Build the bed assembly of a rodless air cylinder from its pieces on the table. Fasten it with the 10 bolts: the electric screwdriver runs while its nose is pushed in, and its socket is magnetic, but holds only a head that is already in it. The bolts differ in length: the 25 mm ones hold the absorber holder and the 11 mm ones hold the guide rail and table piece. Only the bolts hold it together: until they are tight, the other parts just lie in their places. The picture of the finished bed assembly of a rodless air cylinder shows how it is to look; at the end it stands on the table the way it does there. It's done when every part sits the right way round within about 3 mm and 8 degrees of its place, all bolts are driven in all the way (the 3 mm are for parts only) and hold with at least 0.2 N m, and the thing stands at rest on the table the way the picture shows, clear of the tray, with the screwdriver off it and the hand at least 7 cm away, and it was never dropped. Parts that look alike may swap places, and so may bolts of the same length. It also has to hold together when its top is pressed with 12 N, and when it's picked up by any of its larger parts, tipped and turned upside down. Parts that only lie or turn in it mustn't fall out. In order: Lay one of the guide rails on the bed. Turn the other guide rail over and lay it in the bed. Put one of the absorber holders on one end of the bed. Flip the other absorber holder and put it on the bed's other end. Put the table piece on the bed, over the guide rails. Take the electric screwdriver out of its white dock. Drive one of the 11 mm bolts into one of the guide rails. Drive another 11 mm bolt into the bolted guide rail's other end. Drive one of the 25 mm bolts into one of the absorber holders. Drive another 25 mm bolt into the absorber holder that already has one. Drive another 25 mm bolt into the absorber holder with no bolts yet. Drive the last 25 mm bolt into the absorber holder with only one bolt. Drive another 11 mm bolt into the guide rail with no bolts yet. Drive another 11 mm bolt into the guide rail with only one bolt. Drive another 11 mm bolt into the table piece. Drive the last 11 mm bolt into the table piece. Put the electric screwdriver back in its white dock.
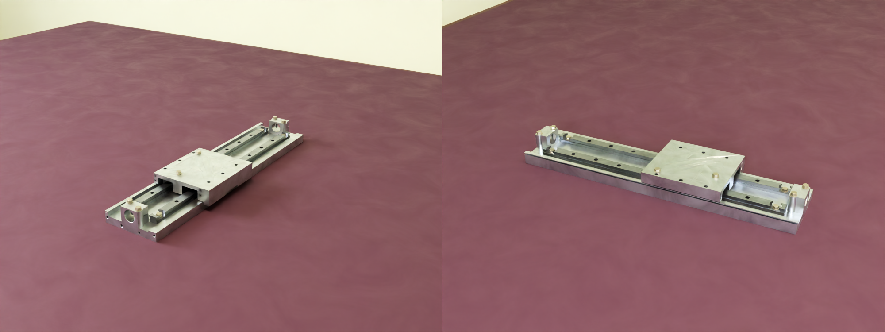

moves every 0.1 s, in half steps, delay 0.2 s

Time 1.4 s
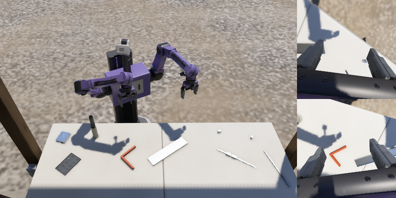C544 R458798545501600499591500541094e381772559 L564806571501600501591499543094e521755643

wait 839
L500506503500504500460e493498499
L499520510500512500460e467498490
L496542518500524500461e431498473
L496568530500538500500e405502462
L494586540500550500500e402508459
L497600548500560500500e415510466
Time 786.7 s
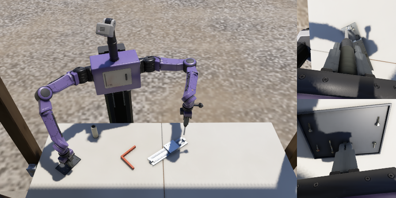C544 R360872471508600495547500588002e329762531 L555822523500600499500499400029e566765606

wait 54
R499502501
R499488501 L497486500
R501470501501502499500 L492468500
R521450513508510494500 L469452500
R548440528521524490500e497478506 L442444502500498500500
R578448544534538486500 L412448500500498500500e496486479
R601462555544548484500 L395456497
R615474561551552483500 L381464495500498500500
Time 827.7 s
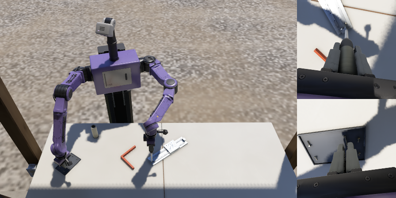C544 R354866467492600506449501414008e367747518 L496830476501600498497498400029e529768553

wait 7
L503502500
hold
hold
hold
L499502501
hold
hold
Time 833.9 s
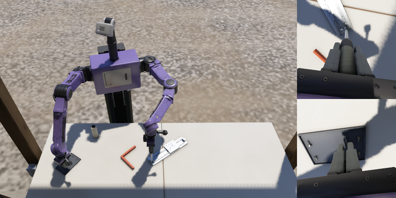C544 R354865467492600505449501414008e367747518 L496831476501600498497498400029e529769553

hold
hold
L500510500
hold
hold
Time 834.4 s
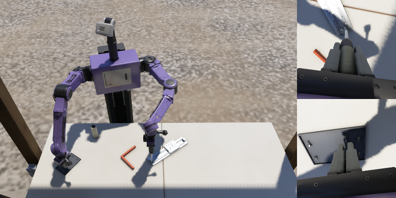C544 R354865467492600505449501414008e367747518 L496832476501600498497498400029e529769553

hold
hold
hold
hold
L501510499
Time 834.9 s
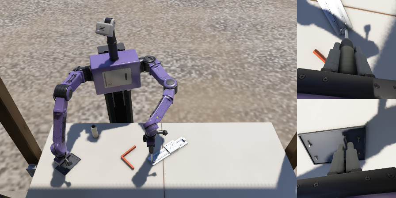C544 R354865467492600505449501414008e367747518 L496832476501600498497498400029e529769553

hold
L500510500
hold
hold
hold
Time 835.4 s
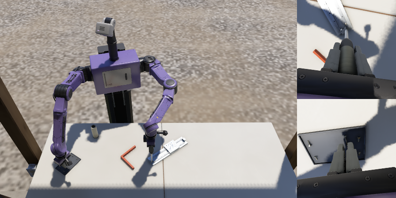C544 R354865467492600505449501414008e367747518 L496832476501600498497498400029e529769553

hold
hold
hold
hold
hold
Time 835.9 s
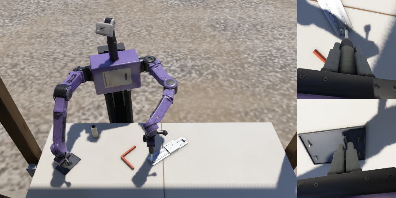C544 R354865467492600505449501414008e367747518 L496832476501600498497498400029e529769553

L500510500
hold
hold
hold
hold
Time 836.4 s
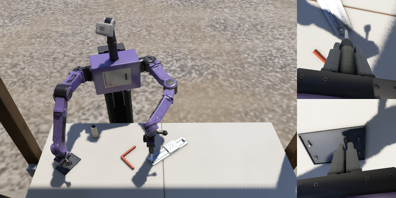C544 R354865467492600505449501414008e367747518 L496832476501600498497498400029e529769553

L501510501501500501500
hold
hold
hold
L500508500
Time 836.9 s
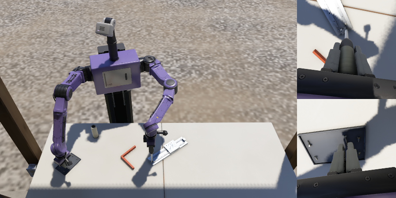C544 R354865467492600505449501414008e367747518 L496832476501600498497498400029e529769553

hold
hold
hold
hold
hold
hold
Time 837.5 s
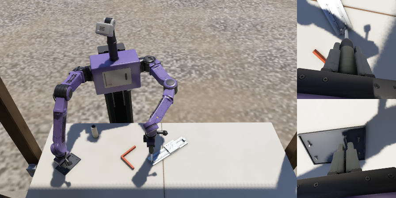C544 R354865467492600505449501414008e367747518 L496832476501600498497498400029e529769553

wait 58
R501502499 L500506500
R500508500 L500496500
R500516500 L500482500
R500524500e493518496 L500466500e501490501
R500528500 L500454500
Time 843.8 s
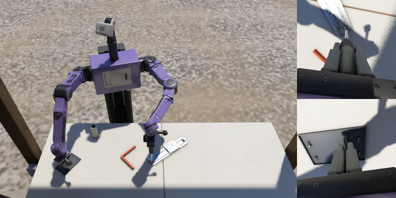C544 R354866467492600505449501414008e367747518 L496831476501600498497498400029e529769553

R500524500 L500440500
R500518500 L500448503
R500514500 L501466501
R500510500 L500484500
R500508500
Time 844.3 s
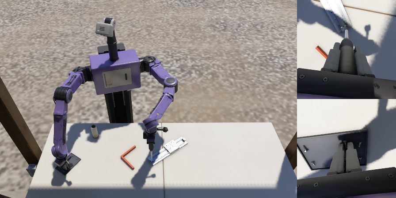C544 R354871467492600506449501414008e367751517 L496823476500600498497498400029e529765553

hold
hold
L500498500
hold
hold
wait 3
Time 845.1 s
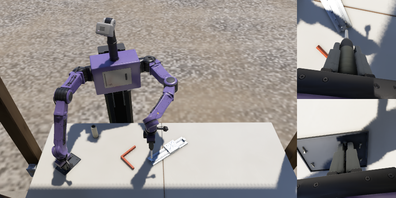C544 R354872467492600505449501414008e367752517 L497822476500600498497498400029e529765553

hold
hold
hold
hold
hold
hold
R500504500500500500492
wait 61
R500494500 L497492500
R501476501 L496478501
R517458506503496492500 L484464507500496500500
R547444518506488477500 L469456514500492500500
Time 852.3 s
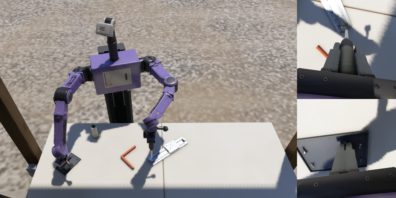C544 R354871467492600505449501414002e367751517 L496822476500600498497498400029e529764553

R581450532510480462500 L449454523500488500500e493478499
R610466542510474448500 L432458528500486500500
R629482546510470439500 L418464531500484500500
R639488548508468432500 L410472534500482500500
R642488548506468429500e417538516 L405478536501482501500
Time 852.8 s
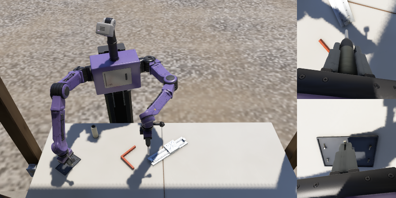C544 R367863472511599510460513409002e358744521 L488814479500600498504498400029e528759553

R642488551501468428500 L404480537501480501500
R640486549498470428500 L402480538501480501500
R639484551494472426500 L402480538500480500500e462476487
R639482551493474425500 L402482538500482500500
R637482549490476425500 L407486537500484500500
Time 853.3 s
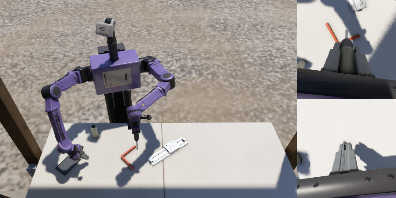C544 R395860481552583519491528404002e345753523 L469809486500600499517499402029e521754551

R636480548489480426500 L411492536501486501500
R634480546487482425500 L417498533501490501500e456490490
R630480548486486426500 L424502531500492500500
R626482546486488429500 L429506528
R609482541486492438500 L439508524
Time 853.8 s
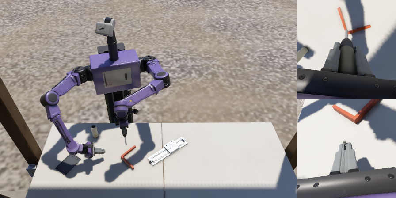C544 R422856491582551526519518403002e341770523 L451808493501600499527499404029e513750549

R585486534489496449500 L449508520
R557492523493500465500 L466506514
R530496513 L480502509
hold
hold
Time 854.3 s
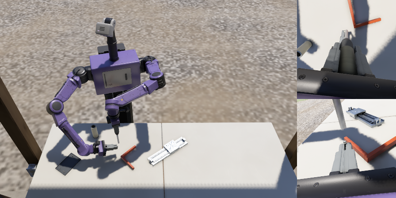C544 R440853498594520527527502404002e345784523 L440810497501600499529499404029e507750548

hold
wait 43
L500500503
L501504501
L503508503
L506514503e508514497
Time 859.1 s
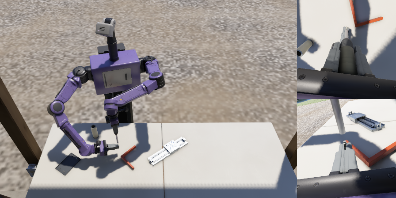C544 R441853498595518527527501404002e345784523 L439810498501600499529499404029e507750548

L506518503
L504518501
L503514500
L501510501
L500506503
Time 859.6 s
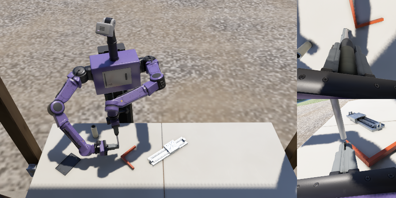C544 R441853498595518527527501404002e345784523 L440813498501600499529499404029e508752548

L500504503
L499502501
L500504500
hold
L500502500500504500500
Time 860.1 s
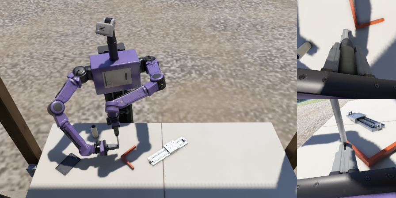C544 R441853499595518527527501404002e345784523 L440815498501600499529499404029e508753547

L500500500500508500500
L500498500500510500500
L500498500500510500500
L500498500500508500500
hold
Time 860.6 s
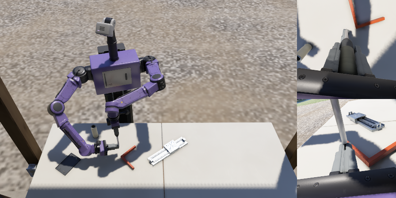C544 R441853498595518527527501404002e345784523 L440815498501600499524499403029e508753547

hold
hold
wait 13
R500500500500500500514
R500500500500500500507
hold
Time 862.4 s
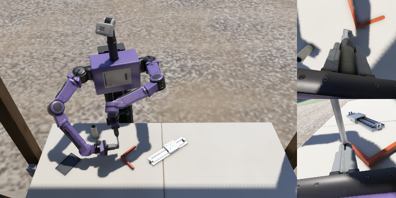C544 R441853498595518527527501404004e345784523 L440815498501600499522499403029e508753547

hold
R494498500
R476496496
R453496487501500504500 L506496500
R426498478507502518500 L516490496
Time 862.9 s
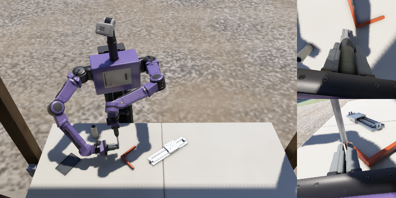C544 R440853498595518527527501404008e344784523 L440815498501600499522499403029e508753547

R408502468513504535500 L537486489
R397506462517508554500e463426509 L566488479e544504510
R391508459521512566500 L595496470
R388508456521516572500 L616502463
R385508454521520575500 L626506459e567518521
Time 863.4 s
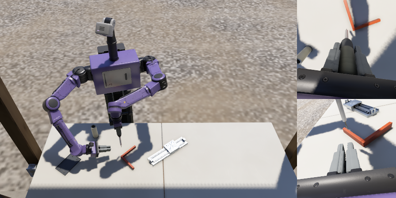C544 R423854492589538526521515403008e338774525 L449814495501600499522499403029e513754549

R383508454520522576500 L629506459
R380508451517526576500 L629508459
R380506451514528576500 L629506459500500500500
R378506452511532576500 L626512459e545522520
R378504452509534576500 L619520463
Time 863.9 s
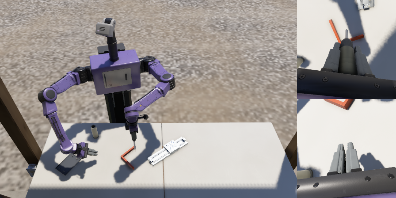C544 R400856483563574521493533406008e340755525 L474815487501600499522499402029e526757553

R377504451504536575500 L602528469
R375500449500538574500 L578530476
R374500448496540572500 L552526484
R371500448493540572500 L527516493
R375510449492536565500e582500480
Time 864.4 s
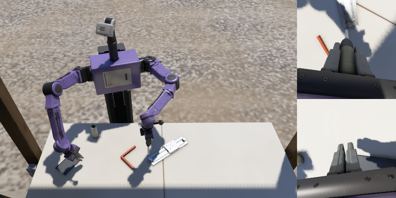C544 R376857473524596513455523414008e354742522 L493821480500600499522499402029e531761555

R381526452492528551500
R395542458493518533500 L500498500
R417548468
R441540477
R466526489
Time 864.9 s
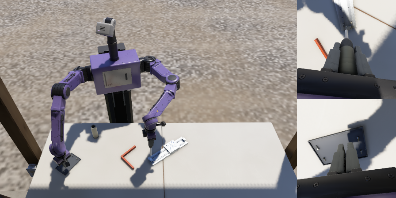C544 R353863464495600508436502424008e363747518 L495822480500600499522499403029e532762555

hold
R497504500499500501500
hold
hold
hold
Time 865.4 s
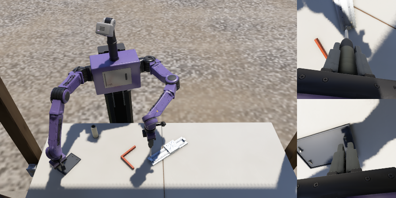C544 R349866462493600507435501424008e362751517 L495822480500600499522499403029e532762555

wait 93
L501502501
L503508503
L504514504
L501514504
L500512503e503514500
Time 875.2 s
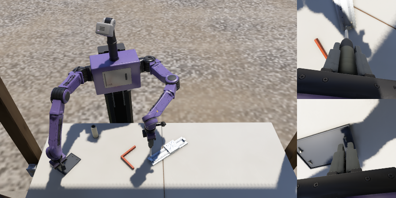C544 R349866462493600507435501424008e362751517 L495822480501600499522499403029e532762555

L499508501
L500506500
hold
L500504500
hold
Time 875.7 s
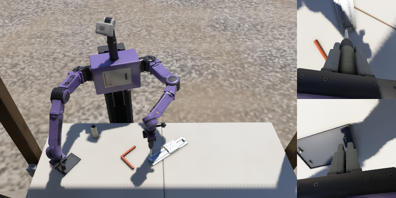C544 R349866462493600507435501424008e362751517 L495825480501600499522499403029e533764555

L499502501
hold
hold
L501498501
hold
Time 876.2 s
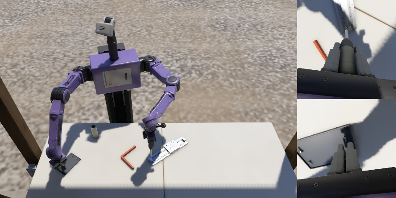C544 R349866462493600507435501424008e362751517 L495826480501600499522499403029e533764555

hold
hold
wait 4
L500504500
L500510500
L500518500
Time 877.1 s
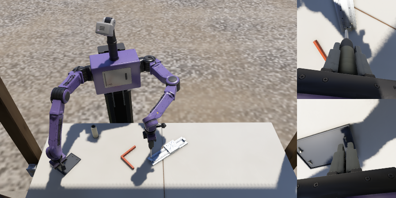C544 R349866462493600507435501424008e362751517 L496826480500600499522499403029e533764556

L499522501
L499520501
L499516501
L500510500
L500510500
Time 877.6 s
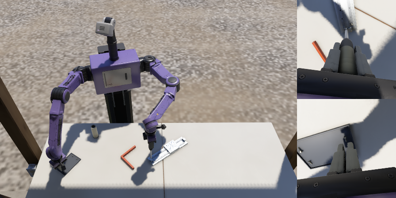C544 R349866462493600507435501424008e362751517 L495830480500600499522499403029e532766555

L500512500
hold
L500510500
hold
hold
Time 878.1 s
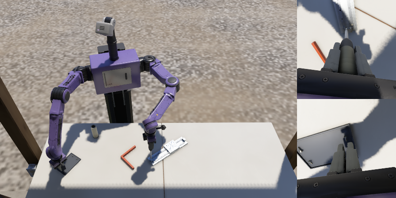C544 R349866462493600507435501424008e362751517 L495830480501600499522499403029e532766555

hold
hold
L501510501
hold
hold
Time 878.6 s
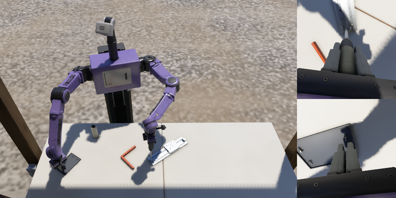C544 R349866462493600507435501424008e362751517 L495830480501600499522499403029e532766555

L500508500
hold
hold
L500510500
hold
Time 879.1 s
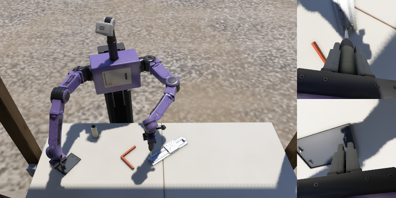C544 R349866462493600507435501424008e362751517 L495831480501600499522499403029e532766555

hold
hold
hold
hold
hold
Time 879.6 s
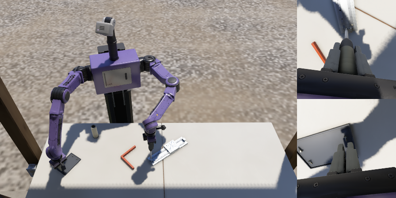C544 R349866462493600507435501424008e362751517 L495831480501600499522499403029e532766555

hold
hold
L500510500
hold
hold
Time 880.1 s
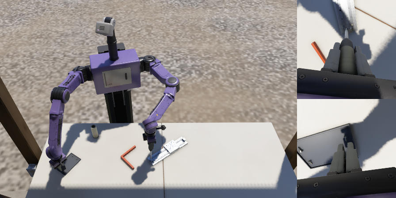C544 R349866462493600507435501424008e362751517 L495831480501600499522499403029e532766555

hold
hold
hold
hold
hold
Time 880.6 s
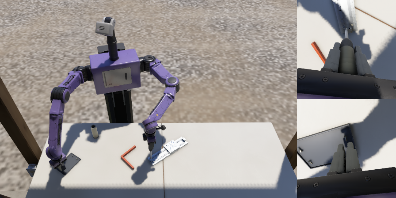C544 R349866462493600507435501424008e362751517 L495831480501600499522499402029e532767555

hold
L500510500
hold
hold
hold
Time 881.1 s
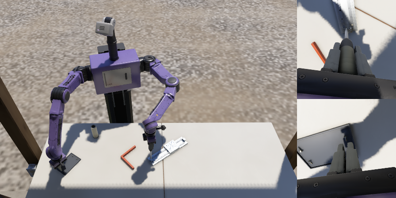C544 R349866462493600507435501424008e362751517 L495831480501600499522499403029e532767555

hold
hold
hold
hold
L500510500
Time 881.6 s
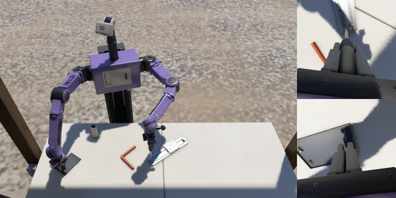C544 R349866462493600507435501424008e362751517 L495831480501600499522499402029e532767555

hold
hold
hold
hold
hold
